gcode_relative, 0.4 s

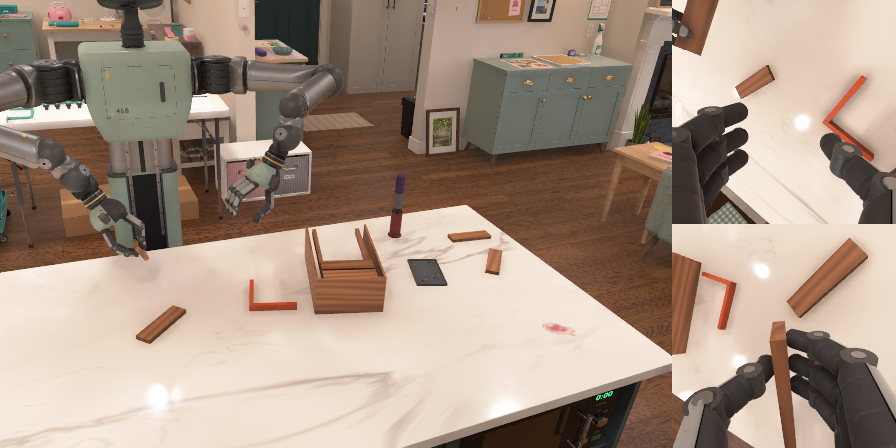R 473 -78 939, 30 52 -80, 16 -86 -49, 7, tips 0 -15 145, 23 10 147, 0 10 147, -23 10 147. L 511 207 1019, 9 -51 -85, -14 84 -52, 61, tips 0 41 145, 23 -38 146, 0 -38 147, -23 -39 147. Base. Camera 1889 -147 1729, -81 37 -46, 39 92 5

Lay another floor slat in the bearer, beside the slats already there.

T1 G91 G1 X31.0 Y45.1 Z33.7 A12.8 B2.7 C-8.3 S0.0
T2 G91 G1 X-31.9 Y-83.0 Z10.2 A-6.1 B-10.4 C-17.4 S61.7
